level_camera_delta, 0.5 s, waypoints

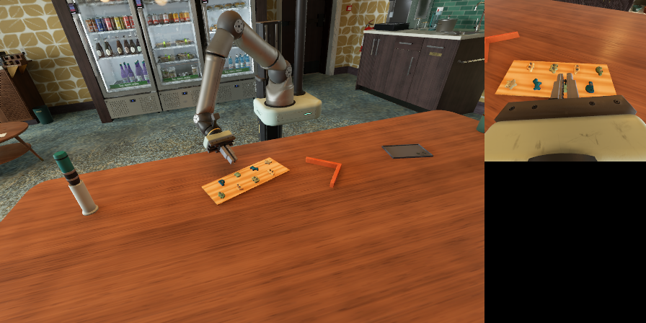R -70 451 747, 52 44 -73, -78 -10 -62, 6. Base. Camera 522, -4 53 85, 100 8 0

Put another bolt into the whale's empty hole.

R465525494496508483497 B500500500
